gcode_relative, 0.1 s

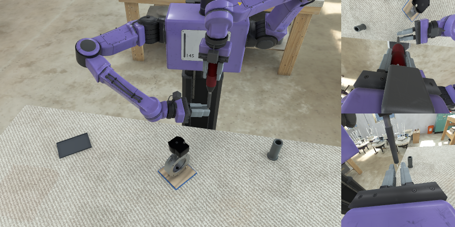R 385 19 261, -25 95 -18, 97 26 0, 18. L 383 30 434, -1 -1 -100, -17 -99 1, 35. Camera 1136 -5 1008, -69 -10 -72, -12 99 -3

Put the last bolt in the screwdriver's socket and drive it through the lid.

T1 G91 G1 X0.0 Y-1.1 Z0.0 A0.0 B0.0 C0.0 S17.5
T2 G91 G1 X0.0 Y0.0 Z0.0 A0.0 B0.0 C0.0 S0.0
